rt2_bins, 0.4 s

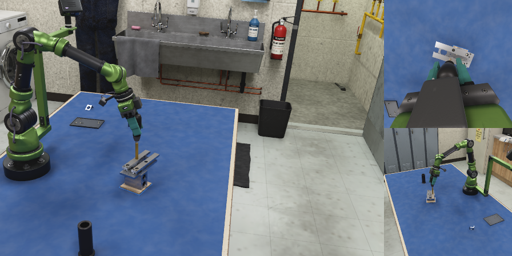R 437 27 221, 34 6 -94, 14 -99 -1, 40. Camera 770 -1210 832, -10 90 -42, 99 14 6

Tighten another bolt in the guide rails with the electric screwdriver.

0 127 129 127 128 128 128 174
